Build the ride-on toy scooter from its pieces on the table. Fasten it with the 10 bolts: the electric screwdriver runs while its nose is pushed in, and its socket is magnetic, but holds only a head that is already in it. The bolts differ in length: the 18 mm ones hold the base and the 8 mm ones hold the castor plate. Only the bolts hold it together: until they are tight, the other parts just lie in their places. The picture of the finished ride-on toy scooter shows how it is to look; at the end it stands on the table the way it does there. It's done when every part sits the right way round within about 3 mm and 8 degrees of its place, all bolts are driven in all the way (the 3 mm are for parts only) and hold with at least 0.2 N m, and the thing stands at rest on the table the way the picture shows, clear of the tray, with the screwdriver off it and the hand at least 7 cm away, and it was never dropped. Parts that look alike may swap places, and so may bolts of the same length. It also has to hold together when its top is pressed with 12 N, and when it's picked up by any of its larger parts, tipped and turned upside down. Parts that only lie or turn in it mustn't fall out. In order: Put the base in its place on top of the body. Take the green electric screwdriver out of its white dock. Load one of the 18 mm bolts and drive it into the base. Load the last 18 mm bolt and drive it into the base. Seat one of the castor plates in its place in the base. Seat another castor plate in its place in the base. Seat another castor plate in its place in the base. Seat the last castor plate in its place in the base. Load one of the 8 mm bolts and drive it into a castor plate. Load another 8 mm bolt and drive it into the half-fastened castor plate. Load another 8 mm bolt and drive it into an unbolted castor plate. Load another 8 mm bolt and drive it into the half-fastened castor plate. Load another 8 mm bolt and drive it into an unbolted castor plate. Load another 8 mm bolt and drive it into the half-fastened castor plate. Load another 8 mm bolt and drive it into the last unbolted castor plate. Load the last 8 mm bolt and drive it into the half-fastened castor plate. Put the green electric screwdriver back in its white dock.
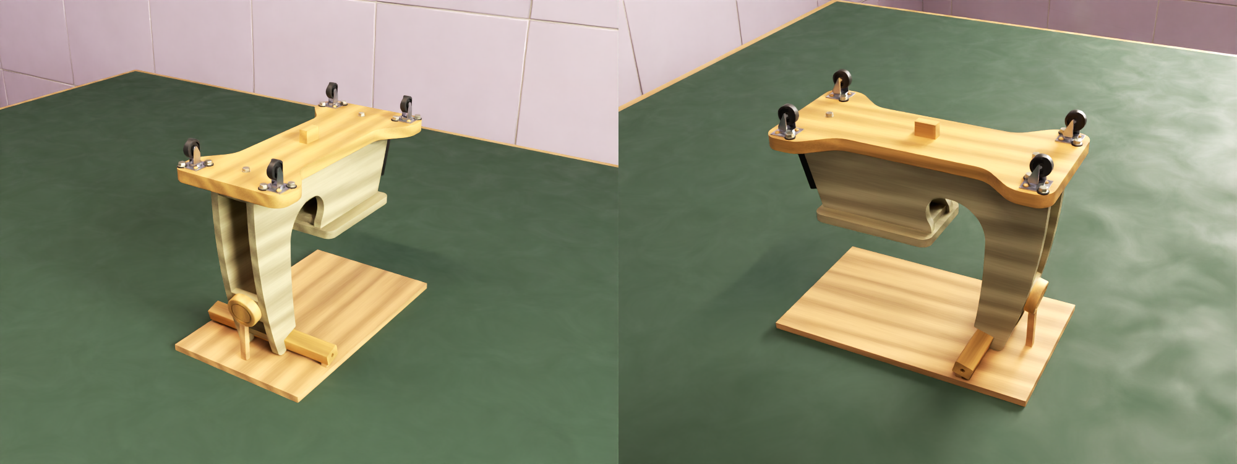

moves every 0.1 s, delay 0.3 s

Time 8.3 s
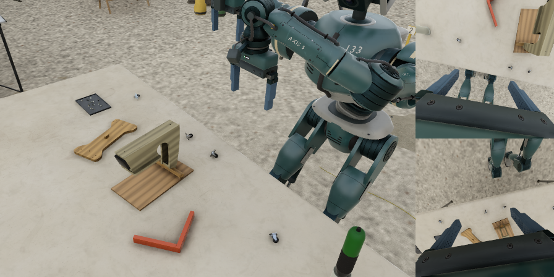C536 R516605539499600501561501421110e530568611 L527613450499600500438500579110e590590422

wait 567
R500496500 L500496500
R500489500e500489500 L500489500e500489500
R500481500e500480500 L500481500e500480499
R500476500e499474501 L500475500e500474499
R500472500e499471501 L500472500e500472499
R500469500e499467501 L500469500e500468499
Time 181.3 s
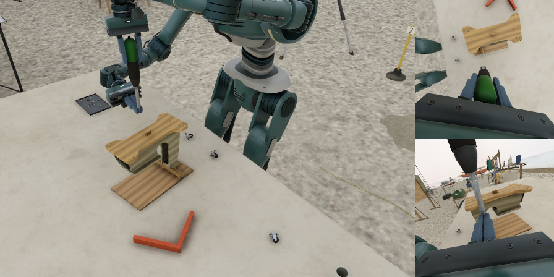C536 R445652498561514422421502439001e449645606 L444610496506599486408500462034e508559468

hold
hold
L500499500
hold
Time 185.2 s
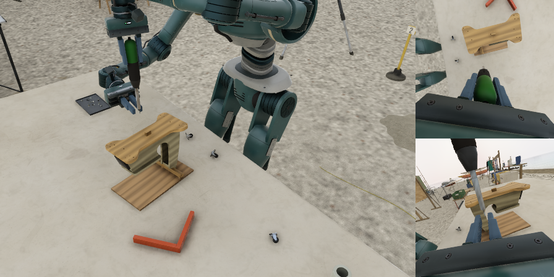C536 R443653501561513422421502439015e449645607 L444611496506599486408500462034e508560468

hold
hold
hold
hold
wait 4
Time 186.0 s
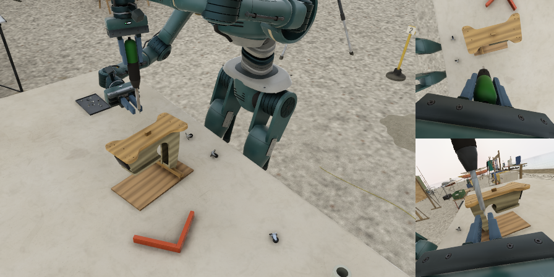C536 R443653501561513422421502439015e449645607 L444611496506599486408500462034e508560468

R499500502 L500497500
R496500506 L501491498
R491502512500500503500 L506484495
R484507521502499509500 L518478488
R478512529504498515500 L530477482e527486481
R472514535505496521500 L539483477e538481477
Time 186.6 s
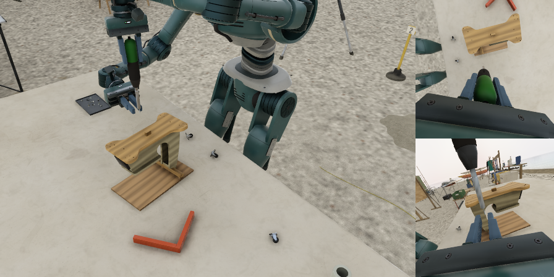C536 R443653502561513422421502439015e449644608 L444610496506599486408500462034e508559468

R468515538506495524503 L543493475e543485476
R465517539507494525500 L542500475
R464519539507492524495 L536504479
R463519540507491524500 L522507487
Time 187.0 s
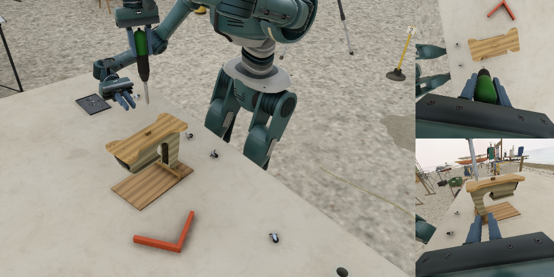C536 R434658513559529425424489436015e445640616 L455602489505599486408499462034e519554460

R463518541508491523500 L510508495
R464517542509490522500 L503505499
R464517542509489522500
R465518541509488521500 L500499500
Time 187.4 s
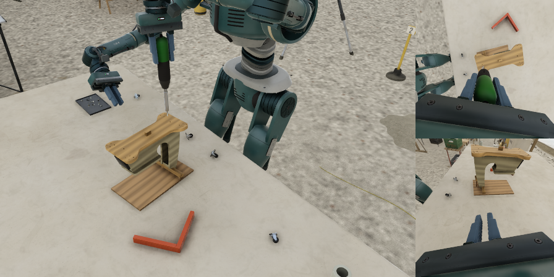C536 R419665530551557435439471426013e438632625 L469604480505599486408499462034e534554452

R465519539510487521500
R466518538511486520503
R466517538511486519500
R465516539512485518496e496493502
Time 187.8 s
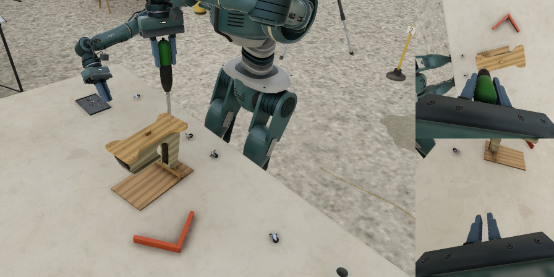C536 R402674551536581454465466412013e433623631 L470605479506599486408500462034e534554451

R465516540513485517495
R464516540513485516500
R466516538513485515500
R474518531513486513500
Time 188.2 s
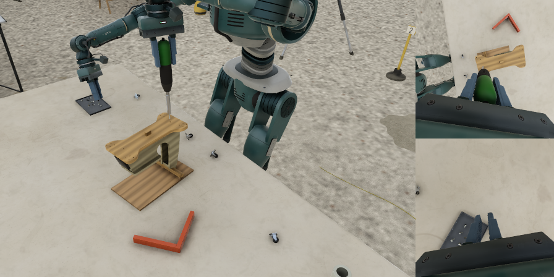C536 R388681568520595476494477403011e431620632 L470605480506599486408500462034e534555451

R483520522511489510500
R491517511506494506500
R497512503
R500506500
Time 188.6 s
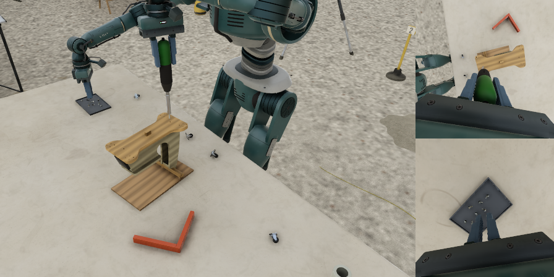C536 R376687582505600496515495401011e430618632 L470605480506599486408500462034e534555451

hold
hold
hold
hold
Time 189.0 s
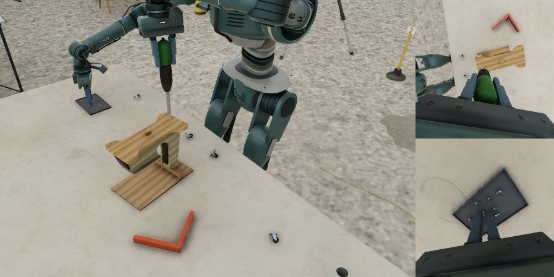C536 R374693585500600501521501402011e430619631 L470605480506599486408500462034e534555451

hold
hold
hold
hold
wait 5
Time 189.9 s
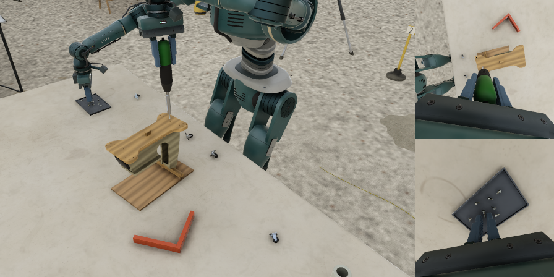C536 R374693585500600501520501402011e430619631 L470605480506599486408500462034e534555451

hold
hold
hold
hold
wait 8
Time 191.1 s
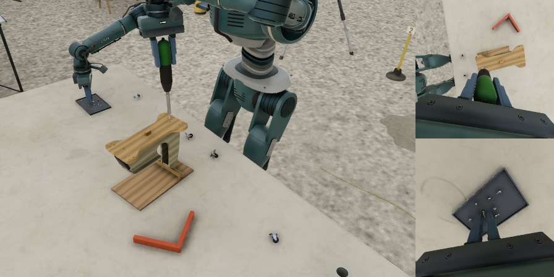C536 R374693585500600501520501402011e430619631 L470605480506599486408500462034e534555451

hold
hold
hold
hold
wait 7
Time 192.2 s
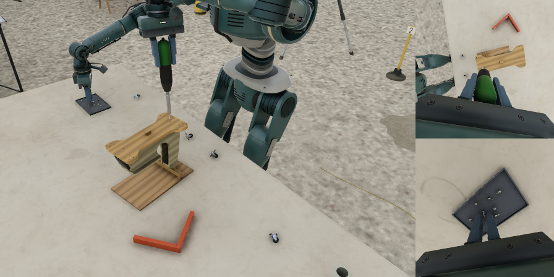C536 R374693585500600501520501402011e430619631 L470605480506599486408500462034e534555451

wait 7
L500501500
L500504500
L500505500
L499504499
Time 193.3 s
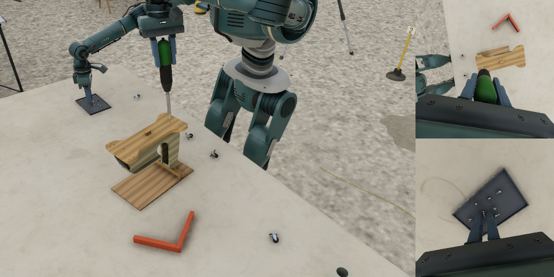C536 R374693585500600501520501402011e430619631 L470605480506599486408500462034e534555451

L499504499
L500504500
L501505501
L500499500
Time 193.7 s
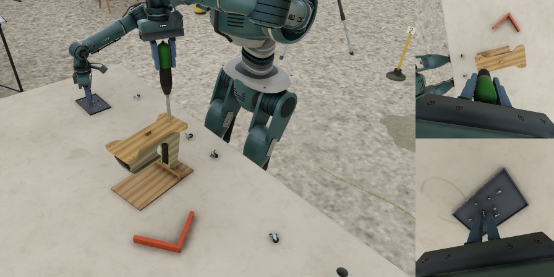C536 R374693585500600501520501402011e430619631 L469607479505599486408500462034e534556451

L500498500
L500499500
hold
hold
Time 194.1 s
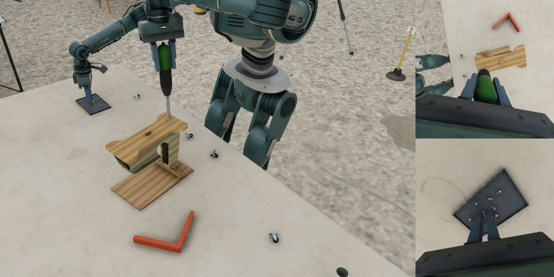C536 R374693585500600501520501402011e430619631 L469608479505599486408500462034e534556450

hold
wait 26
L501499501
L502498502
L502499502
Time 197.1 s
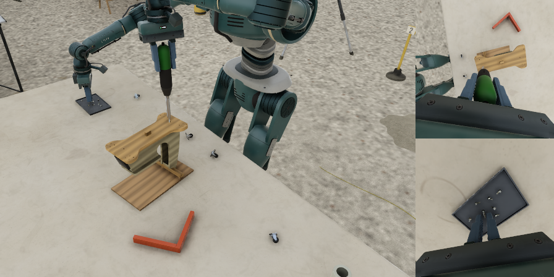C536 R374693585500600501520501402011e430619631 L469608479506599486408500462034e534556450

L501500502
L500501501
L500501500
L500502500
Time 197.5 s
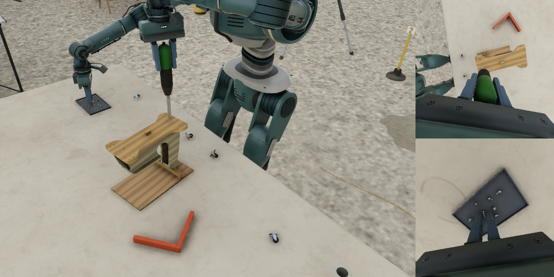C536 R374693585500600501520501402011e430619631 L470608480506599486408500462034e534556450

L500503500
L500504500
L499505500
L499505500
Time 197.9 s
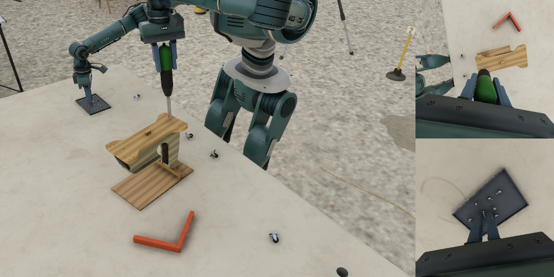C536 R374693585500600501520501402011e430619631 L470609480505599486408500462034e534557450

hold
L500499500
hold
hold
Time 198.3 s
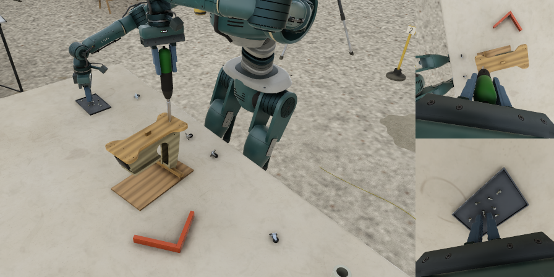C536 R374693585500600501520501402011e430619631 L470611480506599486408500462034e534557450

hold
hold
hold
hold
hold
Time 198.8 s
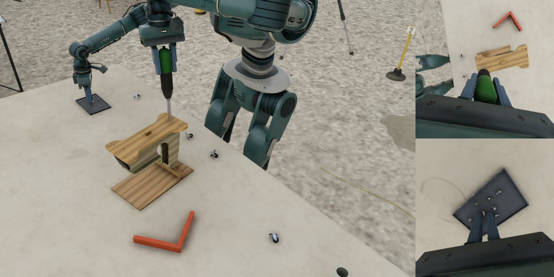C536 R374693585500600501520501402011e430619631 L470611480506599486408500462034e534557450

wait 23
L500502501
L500505501
L500507501
hold
hold
L500504500
L500505500
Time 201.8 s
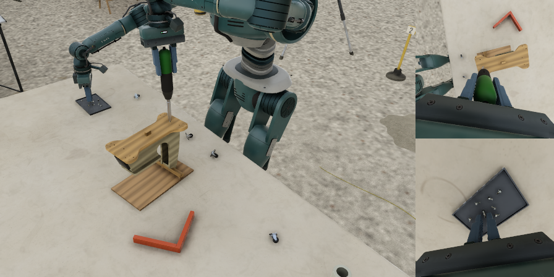C536 R374693585500600501520501402011e430619631 L470612480506599485408500462034e533558450

hold
hold
hold
L500505500
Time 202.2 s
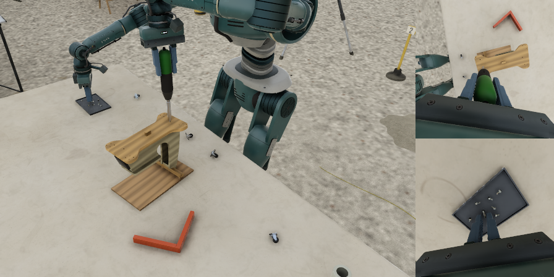C536 R374693585500600501520501402011e430619631 L470612480506599485408500462034e533558450

hold
hold
L500505500
hold
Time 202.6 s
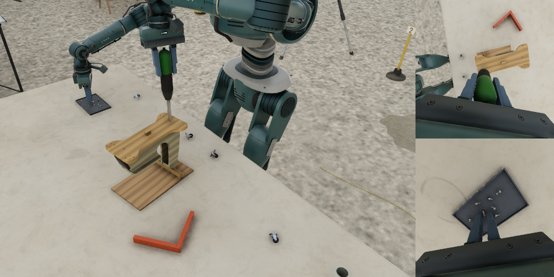C536 R374693585500600501520501402011e430619631 L470612480506599485408500462034e533558450

hold
L500505500
hold
L500505500
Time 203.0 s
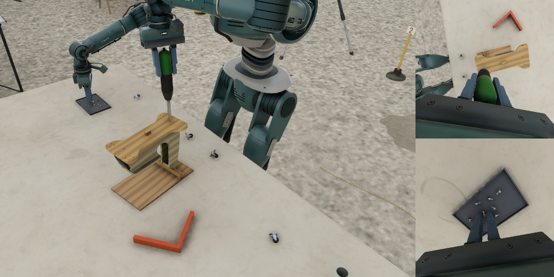C536 R374693585500600501520501402011e430619631 L470613480506599485408500462034e533558450

hold
L500505500
hold
L500505500
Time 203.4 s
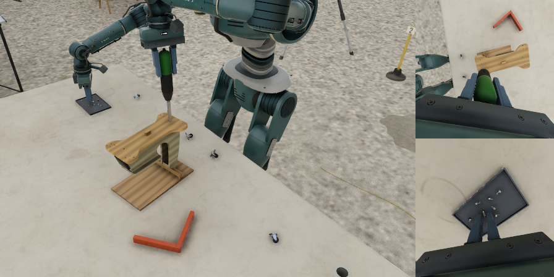C536 R374693585500600501520501402011e430619631 L470613480506599485408500462034e533558450

hold
L500505500
hold
L500505500
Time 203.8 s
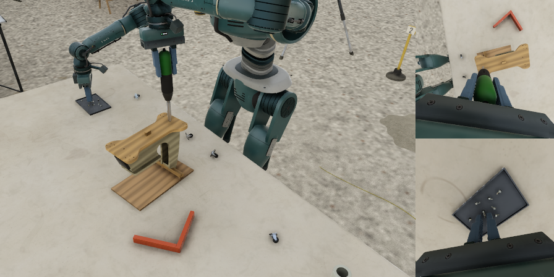C536 R374693585500600501520501402011e430619631 L470613480506599485408500462034e533558450

hold
L500505500
hold
L500505500
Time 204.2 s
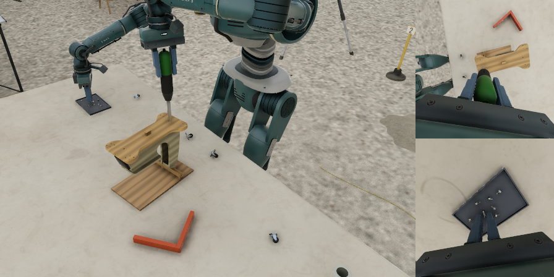C536 R374693585500600501520501402011e430619631 L470613480506599485408500462034e533558450

hold
L500505500
hold
L500505500
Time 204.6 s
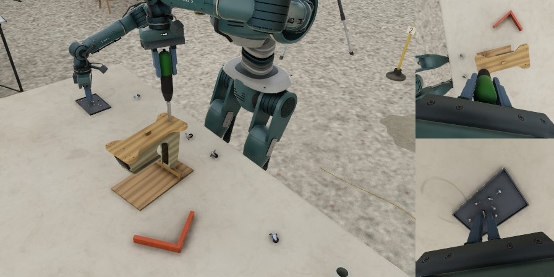C536 R374693585500600501520501402011e430619631 L470613480506599485408500462034e533559450

hold
L500505500
hold
L500505500
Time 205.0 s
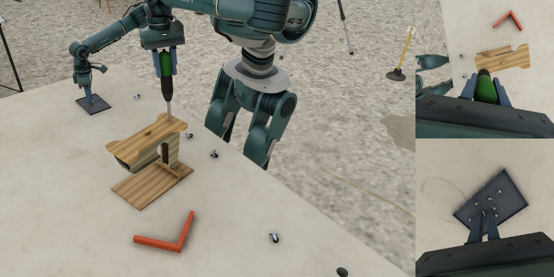C536 R374693585500600501520501402011e430619631 L470613480506599485408500462034e533559450

hold
L500505500
hold
L500505500
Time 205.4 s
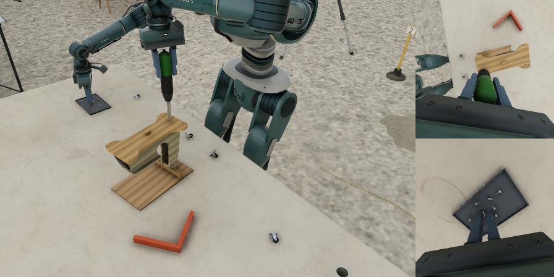C536 R374693585500600501520501402011e430619631 L470613480506599485408500462034e533559450

hold
L500505500
hold
hold
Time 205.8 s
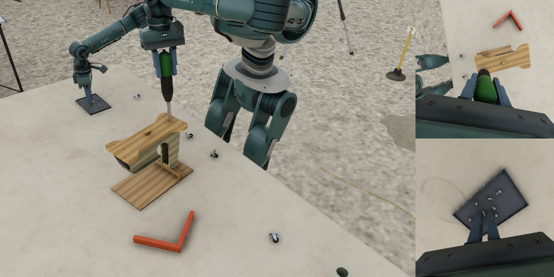C536 R374693585500600501520501402011e430619631 L470614480506599485408500462034e533559450

hold
L500505500
hold
hold
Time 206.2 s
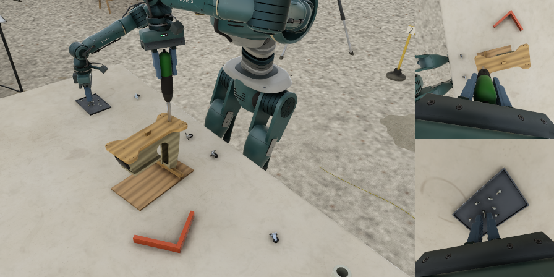C536 R374693585500600501520501402011e430619631 L470614480506599485408500462034e533559450

Le481594494
Re500500500
L501506496e489566497
L501506495
hold
L500502500
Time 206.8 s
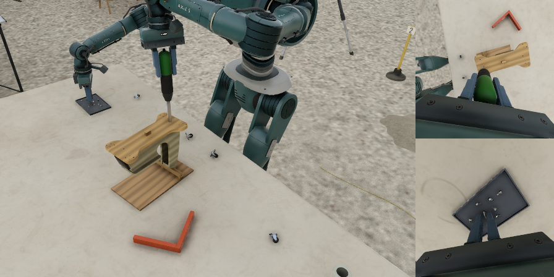C536 R374693585500600501520501402011e430620631 L469613481506598483407499464034e528576449

L501498500e501494499
Re500500500 L504497499500500502500e508491497
L507499498501500504500
L510499496502500506500e523495491
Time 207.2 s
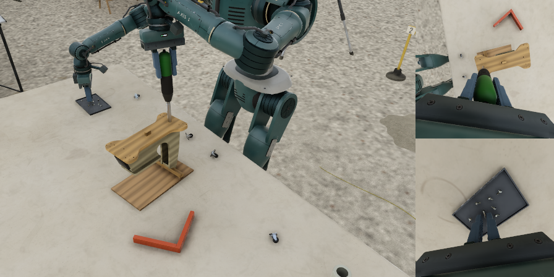C536 R374693585500600501520501402011e430619631 L470613480505599486408500462034e528581449

L512500495503500508500e529490489
L513501495503500509500e534491489
L513501495503500509500e534492491
L513502495503500509500
